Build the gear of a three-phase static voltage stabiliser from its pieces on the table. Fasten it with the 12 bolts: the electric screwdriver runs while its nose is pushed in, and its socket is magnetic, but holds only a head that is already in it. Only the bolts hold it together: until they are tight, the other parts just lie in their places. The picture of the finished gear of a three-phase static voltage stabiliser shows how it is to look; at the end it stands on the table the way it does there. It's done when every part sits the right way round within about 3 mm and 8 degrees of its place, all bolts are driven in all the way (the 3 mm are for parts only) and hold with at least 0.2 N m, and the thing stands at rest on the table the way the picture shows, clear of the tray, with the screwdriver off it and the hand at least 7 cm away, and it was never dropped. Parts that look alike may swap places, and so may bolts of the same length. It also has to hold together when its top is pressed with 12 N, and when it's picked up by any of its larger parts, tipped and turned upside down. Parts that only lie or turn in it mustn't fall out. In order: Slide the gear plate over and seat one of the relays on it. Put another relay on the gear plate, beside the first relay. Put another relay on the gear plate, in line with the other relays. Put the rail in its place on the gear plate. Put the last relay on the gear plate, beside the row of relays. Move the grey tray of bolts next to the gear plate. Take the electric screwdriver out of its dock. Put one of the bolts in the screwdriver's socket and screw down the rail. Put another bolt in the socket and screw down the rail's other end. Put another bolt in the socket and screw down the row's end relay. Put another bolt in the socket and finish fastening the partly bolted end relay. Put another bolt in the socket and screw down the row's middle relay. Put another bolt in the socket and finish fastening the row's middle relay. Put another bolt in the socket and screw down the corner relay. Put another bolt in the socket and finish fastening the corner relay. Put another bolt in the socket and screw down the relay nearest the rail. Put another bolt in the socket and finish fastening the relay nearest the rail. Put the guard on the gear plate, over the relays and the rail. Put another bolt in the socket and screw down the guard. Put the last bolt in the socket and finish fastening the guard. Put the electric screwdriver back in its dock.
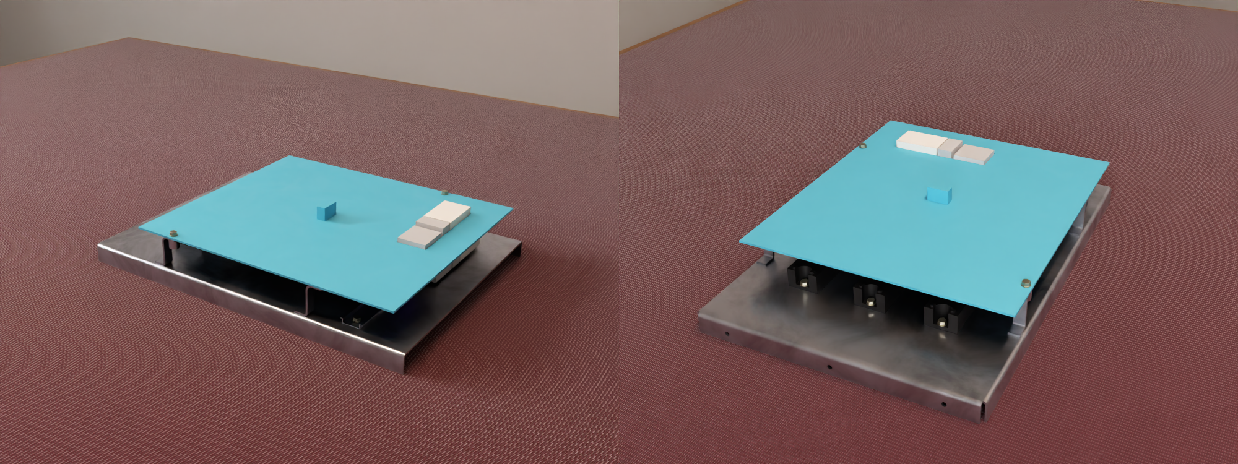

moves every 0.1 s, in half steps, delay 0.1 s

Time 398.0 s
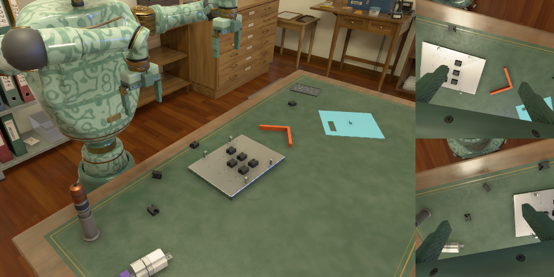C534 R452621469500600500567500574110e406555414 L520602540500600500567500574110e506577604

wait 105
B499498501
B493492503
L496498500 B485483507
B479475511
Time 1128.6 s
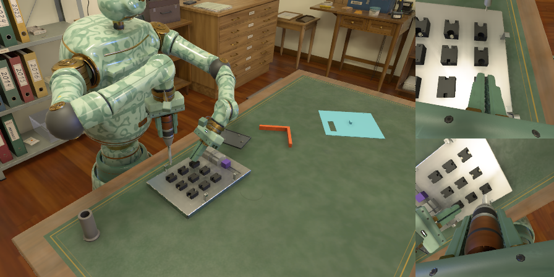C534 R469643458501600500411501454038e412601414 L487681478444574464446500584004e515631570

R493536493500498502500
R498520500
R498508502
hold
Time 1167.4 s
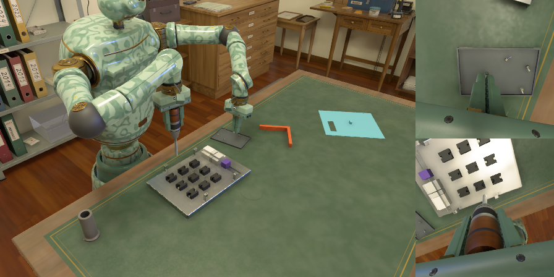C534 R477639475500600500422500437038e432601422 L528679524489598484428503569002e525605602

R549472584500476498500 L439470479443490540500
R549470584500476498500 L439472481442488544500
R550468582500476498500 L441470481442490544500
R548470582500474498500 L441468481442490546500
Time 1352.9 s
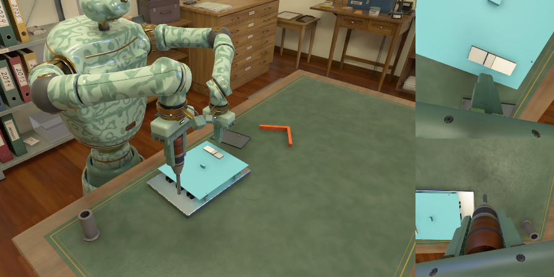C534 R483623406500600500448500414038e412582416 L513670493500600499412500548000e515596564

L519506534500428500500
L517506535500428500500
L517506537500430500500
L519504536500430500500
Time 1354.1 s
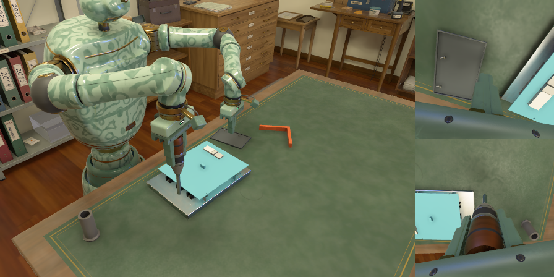C534 R483623405500600500448500414038e412582416 L527675515500600500461500408000e518604587

L517508534500430500500
L517508535500430500500
L519508536500430500500
L519510536502430500500
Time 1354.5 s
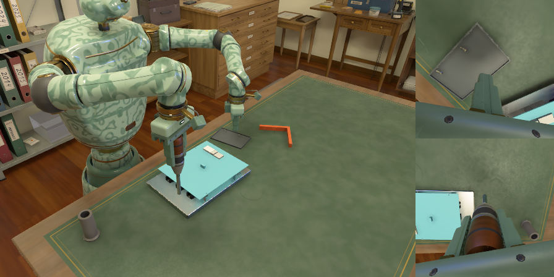C534 R483623406500600500448500414038e412582416 L531677523500600499515500401000e518607594

L517514535502430500500
L516514531500432498500
L512518525500442500500
L509526519500460500500
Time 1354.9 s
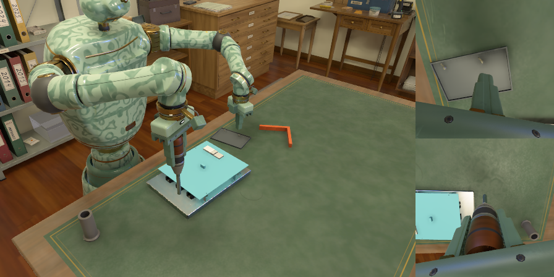C534 R483623406500600500448500414038e412582416 L535680530500600500563500422000e517611599

L505532512500476500500
L502526506
L500516502
hold
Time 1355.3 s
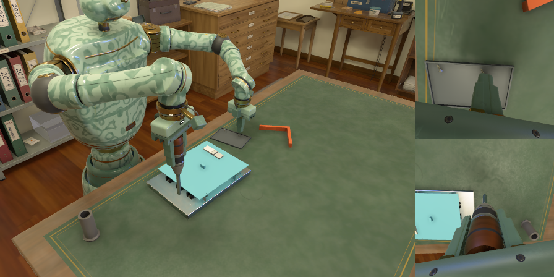C534 R483623406500600500448500414038e412582416 L536686532499600500574501433000e516614600

hold
hold
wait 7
L500502500
L500504502
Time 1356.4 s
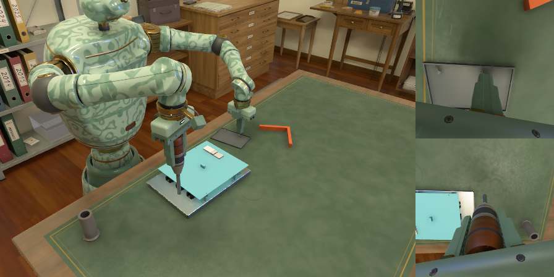C534 R483623406500600500448500414038e412582416 L536687532499600500574500433000e516614599

L500508502
L500510502
L500508502
L500506502
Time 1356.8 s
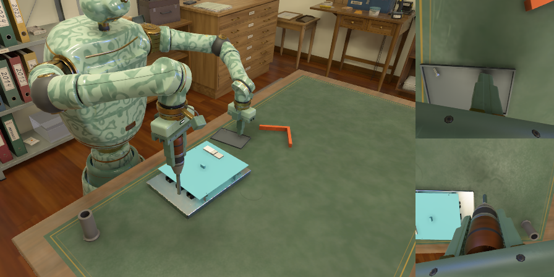C534 R483623406500600500448500414038e412582416 L537689532499600500574501433000e516615599

L500504502
hold
hold
hold
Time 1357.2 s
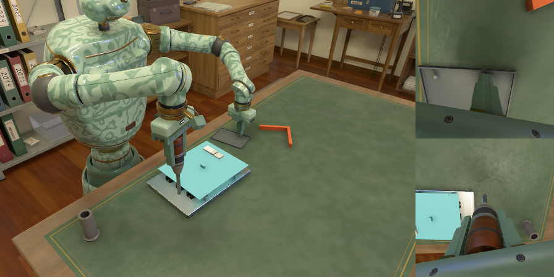C534 R483623406500600500448500414038e412582416 L537690532499600500574500433000e516616599

hold
hold
hold
L500502502
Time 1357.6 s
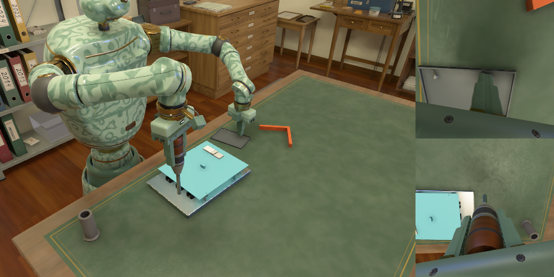C534 R483623406500600500448500414038e412582416 L537690533499600500574500433000e516616599

hold
hold
hold
L498504502
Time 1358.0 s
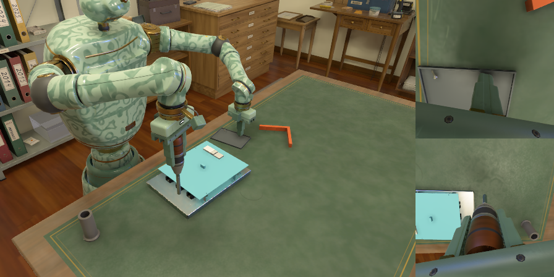C534 R482623406500600500448500414038e412582416 L537690533499600500574500433000e516616599

L496502500
L494502498
L493502491
L489502489
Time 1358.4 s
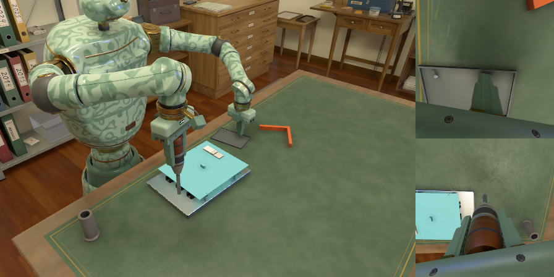C534 R483623406500600499448500414038e412582416 L536690532499600500574500433000e516616599

L487502489
L485502487
L487502487
L489502489
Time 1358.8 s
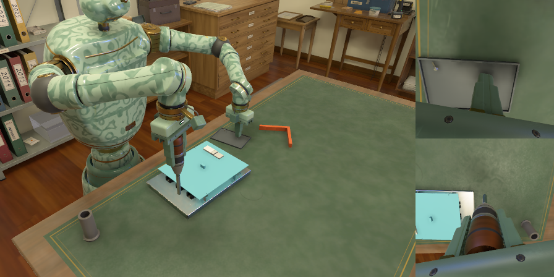C534 R483623406500600499448500414038e412582416 L534690529499600500574500433000e517616597

L491502491
L492502495
hold
hold
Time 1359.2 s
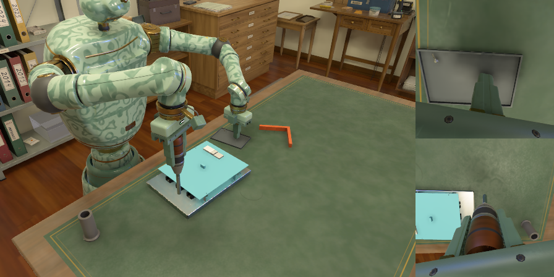C534 R482623406500600500448500414038e412582416 L532690527499600500574500433000e517616596

hold
hold
Le494528504
L500498500500500498514
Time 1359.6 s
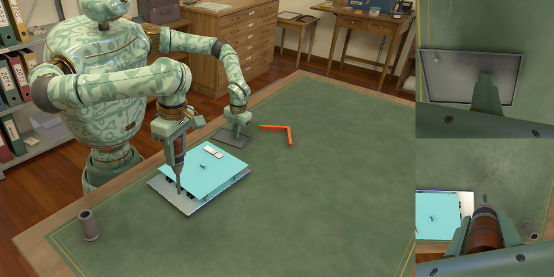C534 R482623406500600500448500414038e412582416 L532690527499600500574500433000e516619596

L500488500500500498509
L500474498500500500511
L498458500
L498454500500500500507
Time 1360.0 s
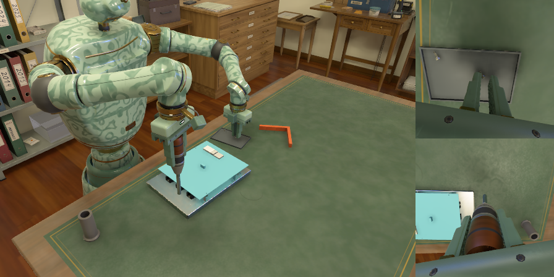C534 R483623405500600500448500414038e412582416 L532686527500600500574500433023e516617597

L498462500
L498474500
hold
hold
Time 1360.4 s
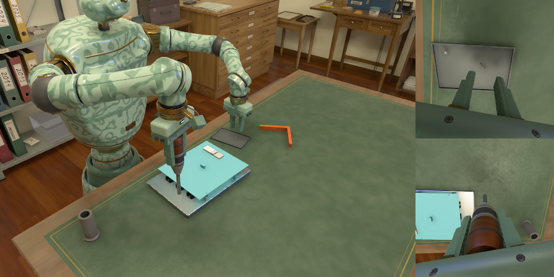C534 R483623405500600500448500414038e412582416 L532679527500600500574500433030e517614597

hold
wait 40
L500492502
L500482502
L498470502500502500503
